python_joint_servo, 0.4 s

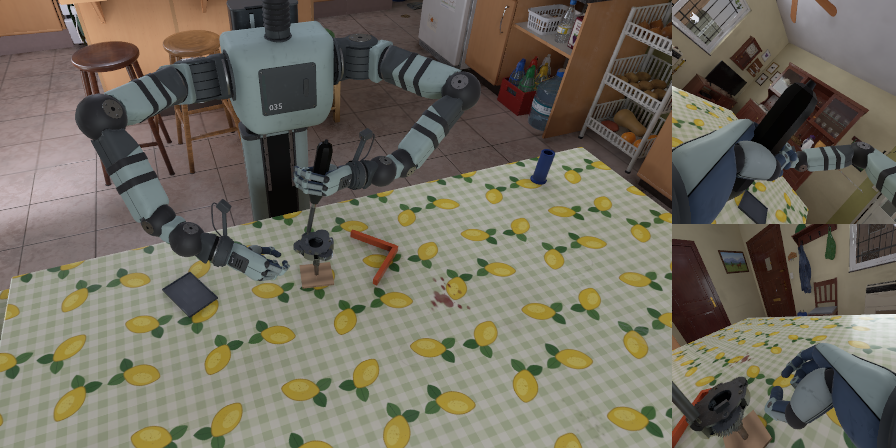R joints 110 45 23 95 -33 -21 -15, 521 -130 140, -24 85 -47, 96 27 0, 7, tips 14 25 91, 15 54 91, 5 36 62, -8 34 55. L joints 92 38 54 112 -41 -13 -8, 414 -61 283, -49 -86 15, -87 48 -10, 0, tips 12 -49 97, 18 -43 103, 4 -41 103, -11 -41 102. Torso joints 683. Base. Camera 1211 -264 882, -69 25 -68, 34 94 1
right.servo_j([1.927, 0.787, 0.406, 1.665, -0.575, -0.363, -0.263])
right.gripper.move(0.007)
right.move_thumb(0.014, 0.025, 0.091)
right.move_index(0.015, 0.054, 0.091)
right.move_middle(0.005, 0.036, 0.062)
right.move_ring(-0.008, 0.034, 0.055)
left.servo_j([1.614, 0.658, 0.950, 1.955, -0.711, -0.234, -0.138])
left.gripper.move(0.000)
left.move_thumb(0.012, -0.049, 0.097)
left.move_index(0.018, -0.043, 0.103)
left.move_middle(0.004, -0.041, 0.103)
left.move_ring(-0.011, -0.041, 0.102)
torso.move(0.683)
base.move(0.000, 0.000, 0.000)

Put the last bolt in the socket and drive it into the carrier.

right.servo_j([1.928, 0.787, 0.406, 1.666, -0.575, -0.363, -0.264])
right.gripper.move(0.008)
right.move_index(0.015, 0.053, 0.091)
right.move_middle(0.005, 0.037, 0.063)
left.servo_j([1.693, 0.621, 0.940, 1.966, -0.612, -0.171, -0.105])
left.move_thumb(0.025, -0.067, 0.084)
left.move_index(0.017, -0.027, 0.095)
left.move_middle(0.004, -0.037, 0.101)
left.move_ring(-0.010, -0.040, 0.101)
